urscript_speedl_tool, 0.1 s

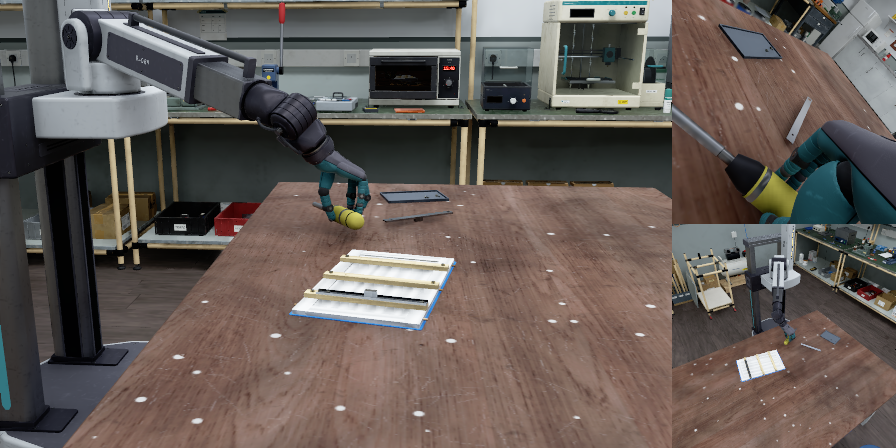R 14 365 1445, 1 100 -3, 89 0 46, 28, tips 15 22 122, 21 65 123, 4 65 123, -13 65 120, -27 61 108. Base. Camera 1165, 0 26 97, 100 0 0

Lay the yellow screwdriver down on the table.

speedl(in_tool([0.005, -0.001, 0.022, 0.00, 0.00, 0.00]), a=5)
rq_move(220)
set_thumb([0.000, 0.000, 0.000])
set_index([0.000, 0.000, 0.000])
set_middle([0.000, 0.000, 0.000])
set_ring([0.000, 0.000, 0.000])
set_little([0.000, 0.000, 0.000])
set_base([0.000, 0.000, 0.00])
